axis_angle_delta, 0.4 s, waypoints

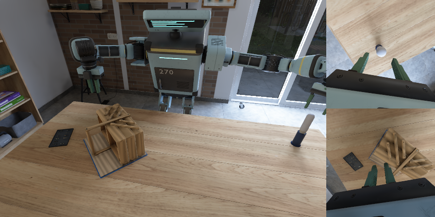R 499 -343 1061, 0 0 -100, -7 100 0, 21. L 337 749 989, 19 -17 -97, -65 -76 1, 65. Base. Camera 1213 162 1468, -82 -18 -54, -21 98 0

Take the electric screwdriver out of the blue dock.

left position: 0.9 -1.0 -4.7; gripper: 5.8
